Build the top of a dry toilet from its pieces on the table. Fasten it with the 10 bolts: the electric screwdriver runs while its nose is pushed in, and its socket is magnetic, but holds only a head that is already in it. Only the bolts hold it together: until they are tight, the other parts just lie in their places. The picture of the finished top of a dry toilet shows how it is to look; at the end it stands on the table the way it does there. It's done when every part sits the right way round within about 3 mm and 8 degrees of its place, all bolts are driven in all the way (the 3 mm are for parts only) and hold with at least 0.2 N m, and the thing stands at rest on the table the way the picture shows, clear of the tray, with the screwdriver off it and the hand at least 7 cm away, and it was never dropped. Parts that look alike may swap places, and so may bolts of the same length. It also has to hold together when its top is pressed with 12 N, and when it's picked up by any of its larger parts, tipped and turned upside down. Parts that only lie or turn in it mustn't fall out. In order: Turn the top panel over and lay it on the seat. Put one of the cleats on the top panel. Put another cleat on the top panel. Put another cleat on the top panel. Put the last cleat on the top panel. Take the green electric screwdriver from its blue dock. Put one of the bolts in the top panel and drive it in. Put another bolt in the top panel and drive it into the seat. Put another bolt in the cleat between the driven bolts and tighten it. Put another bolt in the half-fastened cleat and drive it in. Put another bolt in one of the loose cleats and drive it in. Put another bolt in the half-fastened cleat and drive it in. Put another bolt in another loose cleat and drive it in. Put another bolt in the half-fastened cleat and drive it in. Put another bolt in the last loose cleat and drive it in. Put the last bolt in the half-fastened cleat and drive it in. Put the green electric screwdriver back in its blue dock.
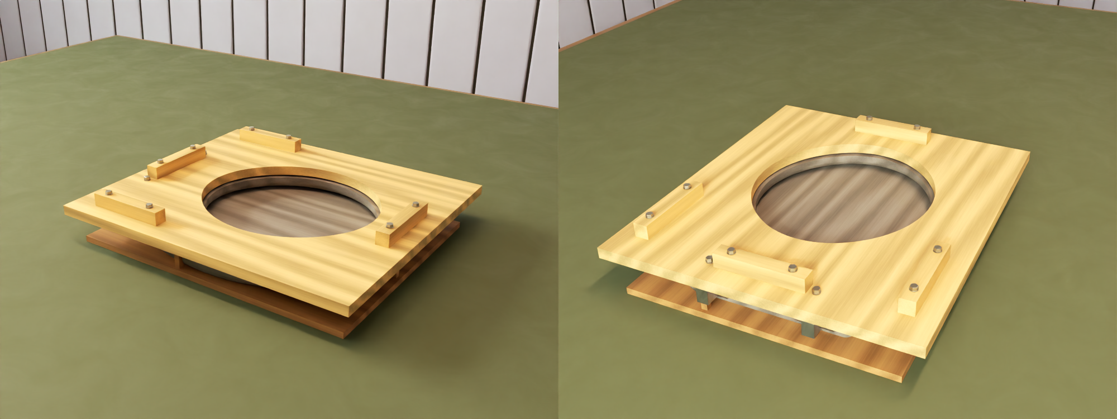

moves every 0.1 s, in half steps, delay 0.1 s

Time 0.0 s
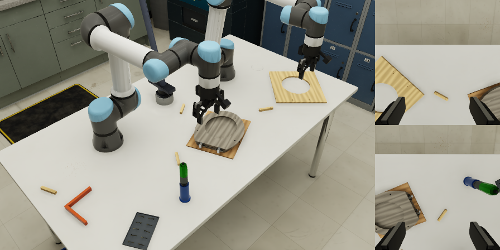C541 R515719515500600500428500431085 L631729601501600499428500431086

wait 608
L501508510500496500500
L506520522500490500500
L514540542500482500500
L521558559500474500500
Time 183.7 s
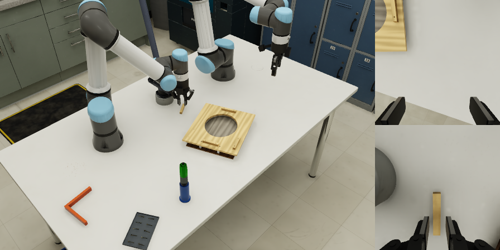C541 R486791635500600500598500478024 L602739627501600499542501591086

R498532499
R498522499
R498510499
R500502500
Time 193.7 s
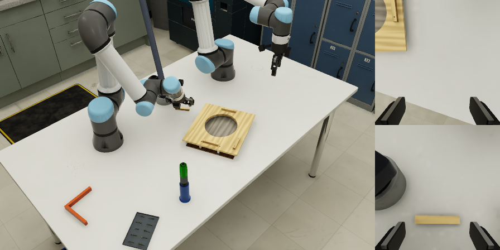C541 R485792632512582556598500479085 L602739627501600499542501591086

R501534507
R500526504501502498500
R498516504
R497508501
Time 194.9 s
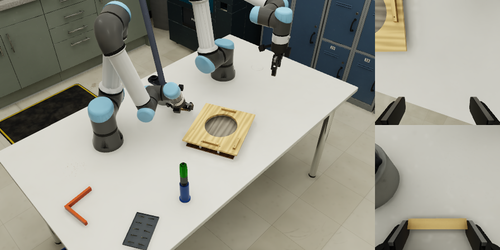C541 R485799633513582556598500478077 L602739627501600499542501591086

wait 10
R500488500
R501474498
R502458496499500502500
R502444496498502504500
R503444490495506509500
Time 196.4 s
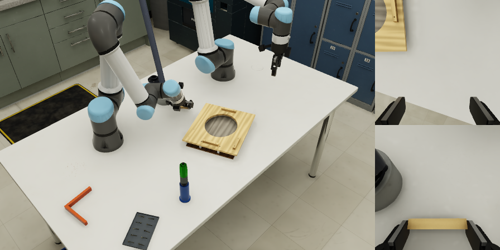C541 R485792633513582556597500478077 L602739627501600499542501591086

R505458482493512517500
R507470474490518522500
R506478467487520525500
R507482465486522526500
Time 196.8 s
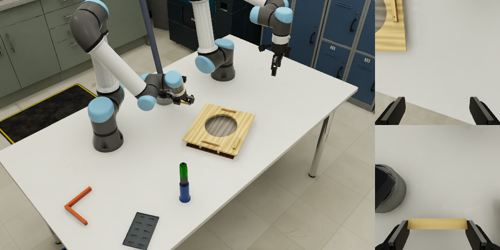C541 R486784629509586551595508469077 L602739627501600499542501591086

R509484466485522528500
R510486465485522528500
R510486465485522528500
R508488464487524529500
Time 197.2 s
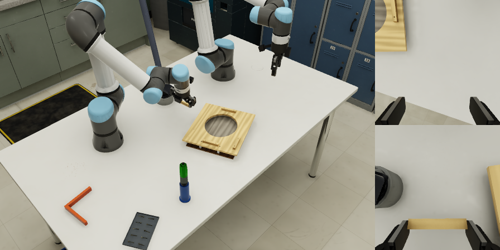C541 R488780621498592540583524450077 L602739627501600499542501591086

R507488465487524529500
R507488465486522526500
R507486465486522526500
R506486467487522529500
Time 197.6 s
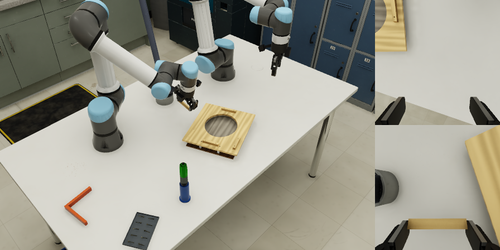C541 R490777613485594532567533434077 L602739627501600499542501591086

R509486466487522529500
R511488463485522528500
R509492462486522526500
R509494462488524527500
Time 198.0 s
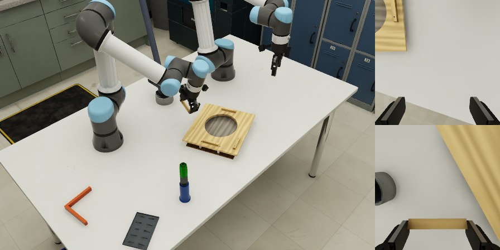C541 R492775605471592526547537420077 L602739627501600499542501591086

R510494465487524529500
R509494466485522528500
R506496467486522526500
R506498467488522527500
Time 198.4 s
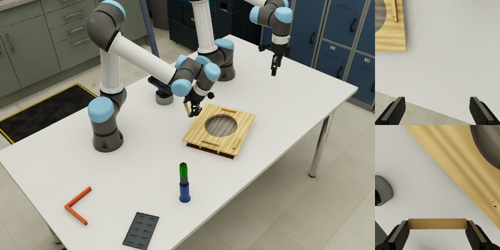C541 R493773598457588523524535410077 L602739627501600499542501591086

R506500467487524529500
R507498465487524529500
R509498466488522527500
R509498466488522527500
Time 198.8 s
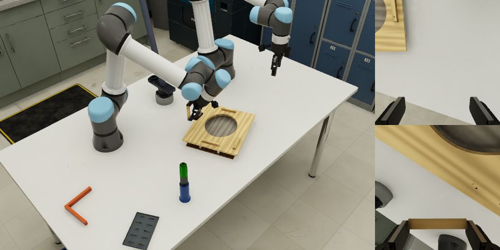C541 R495773591446581523503530405077 L602739627501600499542501591086

R509498466487522529500
R509498466488522527500
R510500465488522527500
R509500466486522526500
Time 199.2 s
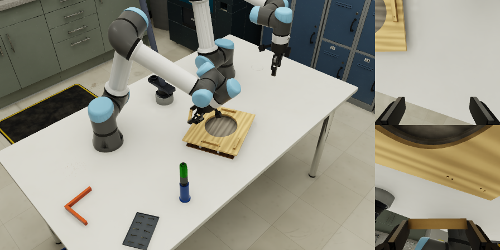C541 R497772583434570527479517404077 L602739627501600499542501591086

R507502470485522528500
R505510473488520526500
R504520480492516519500
R504526488496510512500
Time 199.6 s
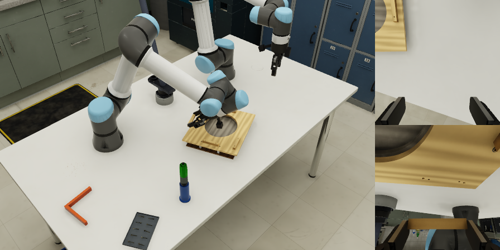C541 R498774576426559531463502407077 L602739627501600499542501591086

R505530496
R503522499
hold
hold
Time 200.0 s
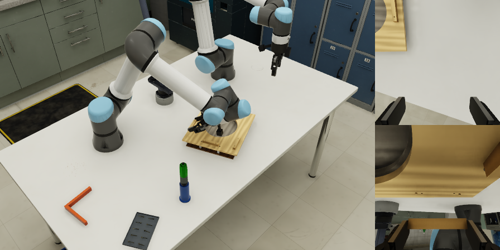C541 R499779575425557533460500408077 L602739627501600499542501591086

hold
hold
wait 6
R499504502
R497512501
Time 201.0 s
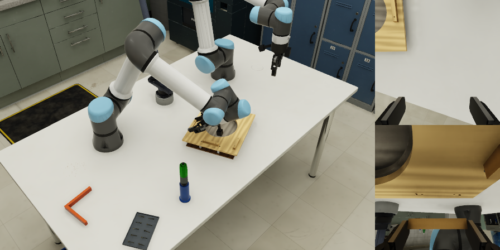C541 R499779575425557533460500408077 L602739627501600499542501591086

R497522501
R498530499499500497500
R498532499
R499526502
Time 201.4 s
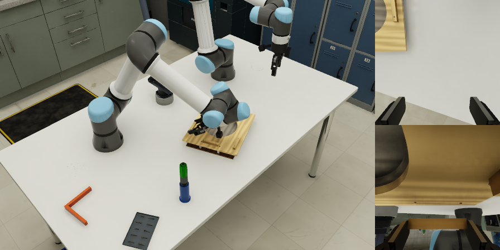C541 R499784576425558533460500408077 L602739627501600499542501591086

R499520502
R500514500
R500508500
R500506500
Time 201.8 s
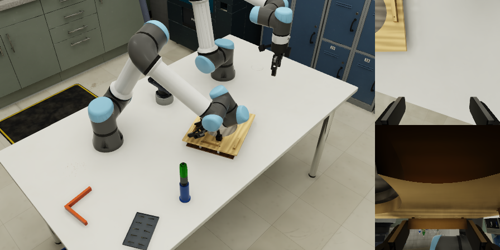C541 R498787576425558532460500408077 L602739627501600499542501591086

R499504502501500498514
hold
R499500502500500500500
R500500500
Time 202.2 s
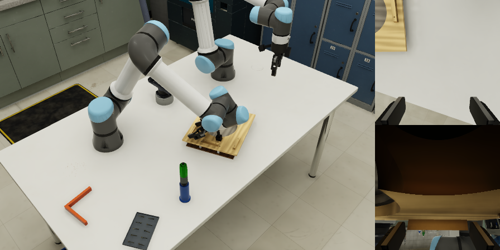C541 R498788576425558533460500408085 L602739627501600499542501591086

hold
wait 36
R501496498
R501484498
R499470497501500498500
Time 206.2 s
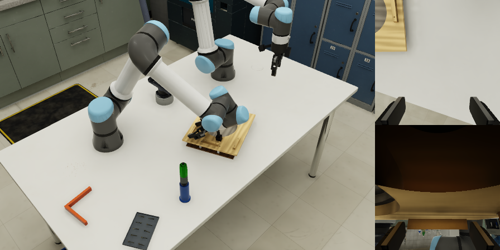C541 R498787575426558533460500408085 L602739627501600499542501591086

R495456497500498496500
R485450490501496489469
R468454478504494480500
R455462469509492471500
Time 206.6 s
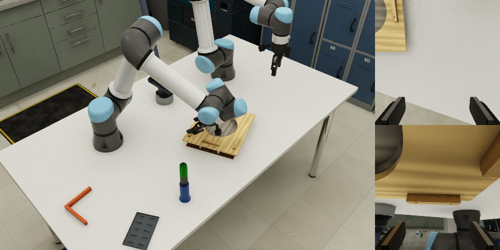C541 R496778574429562532462504408076 L602739627501600499542501591086

R449468464509492466500
R451470464507490465500
R452470467506490464500
R452468467506490464500 L500500500
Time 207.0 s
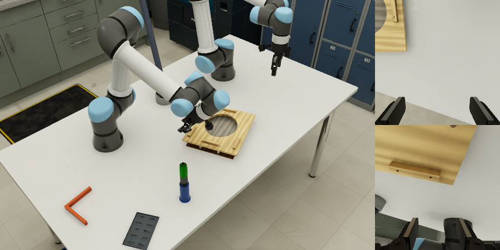C541 R484770565446578533472520406054 L602739627501600499542501591086

R451466464507490465500
R453468465507490465500
R452468467508490464500
R449468468507490465500
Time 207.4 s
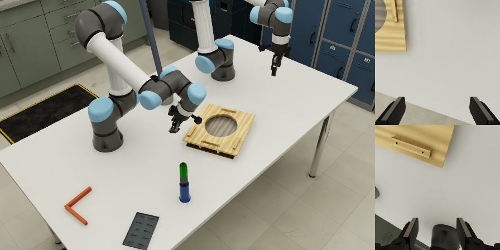C541 R474763558467587535486532406054 L602739627501600499542501591086

R449466468506490464500
R448466470507490465500
R448468470506490467500
R454470468506490467500
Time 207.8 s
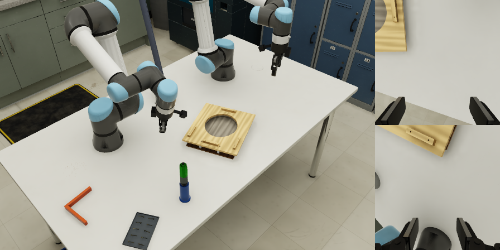C541 R462756551488591539502539408054 L602739627501600499542501591086

R460472460507490465500
R470476454509490466500
R478482447508490468500
R487490443508490468500
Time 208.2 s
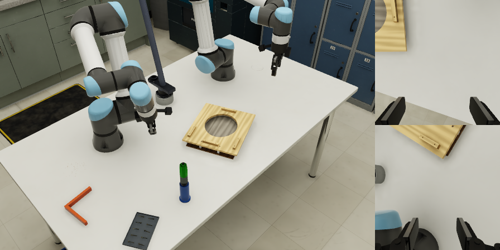C541 R455751541509589544520542411054 L602739627501600499542501591086

R497496439509490466500
R507504433509490466500
R517512427507490465500
R522518421507490465500
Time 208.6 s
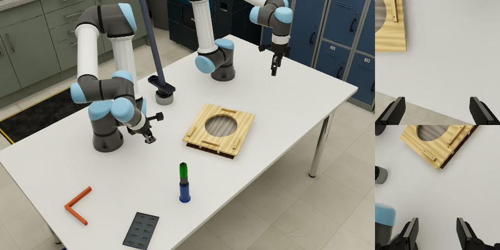C541 R457752527528581551537540416054 L602739627501600499542501591086

R525520420507492465500
R528522419508492464500
R526520418508492464500
R525518420508492464500
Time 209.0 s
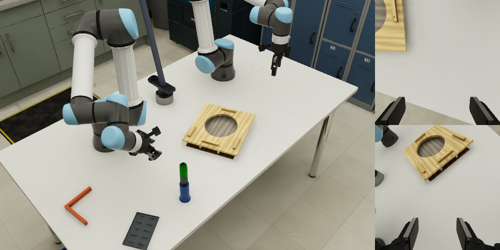C541 R462756510544568559553533422054 L602739627501600499542501591086

R525516420508492464500
R525518420508490464500
R524518422508490464500
R526518423508492464500
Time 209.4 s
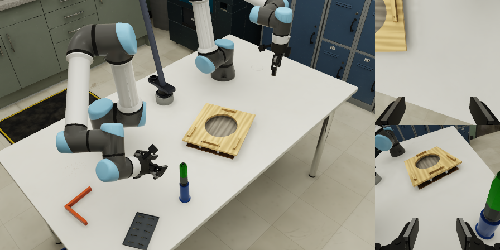C541 R468759493555551566566522428054 L602739627501600499542501591086

R526518423508492464500
R525518425510492465500
R523520424510492465500
R525520436508492468500
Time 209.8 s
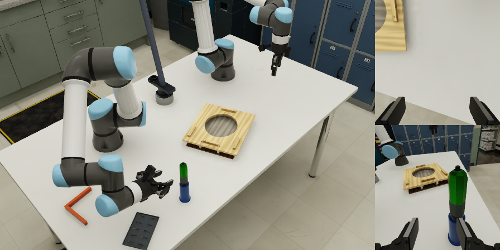C541 R472763478561534572574509433054 L602739627501600499542501591086

R530518466506494476500
R532514495506496485500
R529510513
R520508518
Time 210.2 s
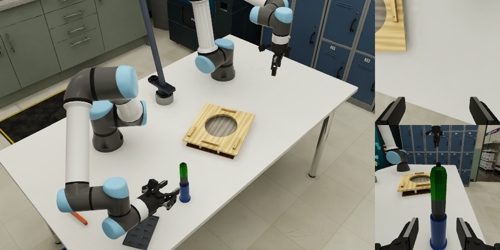C541 R479767473562521576578500437054 L602739627501600499542501591086

hold
hold
hold
hold
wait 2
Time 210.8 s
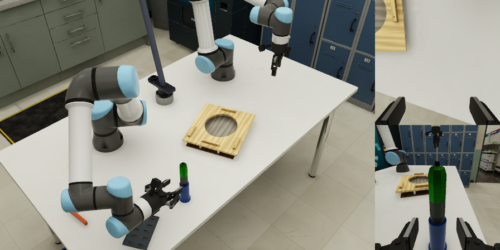C541 R480767474562521576577500437054 L602739627501600499542501591086

hold
R504500505500500500490
R510502515
R519506524
R528510533
R531510535
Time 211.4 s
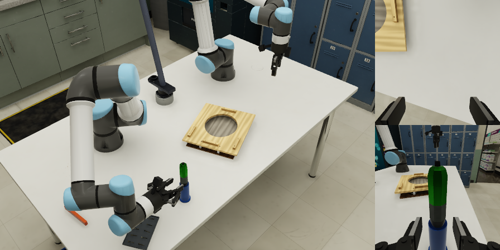C541 R483768478562521576577500437044 L602739627501600499542501591086

R530510537
R528508533498498499500
R519504524
R510500515
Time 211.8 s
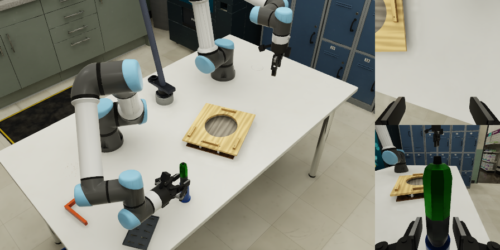C541 R489770485561521576578500437044 L602739627501600499542501591086

R503500506
hold
hold
R500500500500500500474
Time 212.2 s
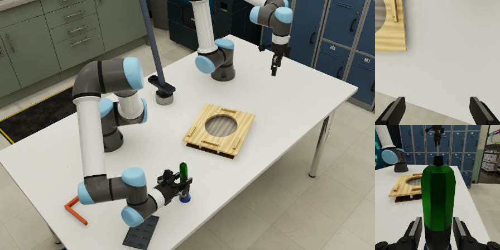C541 R490770486561521576578500437044 L602739627501600499542501591086

hold
hold
hold
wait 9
R500496500 L497498494500498500469
